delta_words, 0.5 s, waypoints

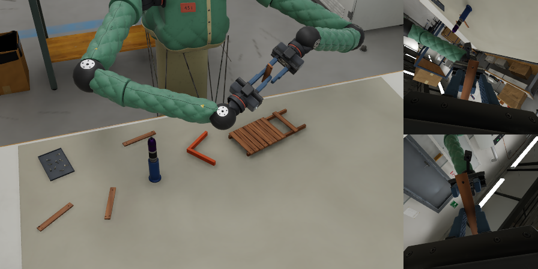R 222 962 1339, 70 -34 63, -71 -36 60, 20. L 243 988 1379, -70 34 -63, 71 36 -60, 36. Base. Camera 1357, 0 68 74, 100 -1 0

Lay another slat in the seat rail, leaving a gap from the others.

R right 0 close 5 L left 7 down 4 near 5 tipaway 0 close 20 B500500500
